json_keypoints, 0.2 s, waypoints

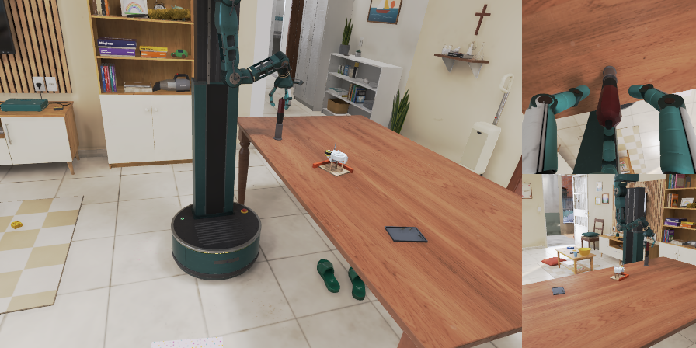R 2 334 194, 0 0 -100, 70 -71 0, 68, tips 0 -42 153, 37 21 153, -36 21 152. Base. Camera 1608 -378 627, -84 33 -44, 33 94 8
{"arm": {"points": [1.5, 334.8, 313.7, -29.0, 365.7, 193.5, 32.5, 302.9, 193.9], "thumb": [0.0, -42.2, 152.7], "index": [36.7, 21.2, 153.0], "middle": [-36.4, 21.0, 152.4]}, "base": [0.0, 0.0, 0.000]}

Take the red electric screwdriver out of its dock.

{"arm": {"points": [2.5, 334.4, 293.6, -28.0, 365.6, 173.5, 33.4, 302.8, 173.8], "thumb": [0.0, -42.3, 152.7], "index": [37.1, 20.8, 152.9], "middle": [-36.3, 21.4, 152.3]}, "base": [-0.2, 0.0, 0.000]}
